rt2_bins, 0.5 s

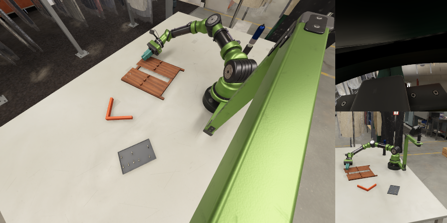R 557 -10 33, 25 91 -34, -96 26 1, 6. Camera 19 448 528, 28 -38 -88, -80 -59 0

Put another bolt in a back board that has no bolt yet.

0 128 128 130 128 128 128 197
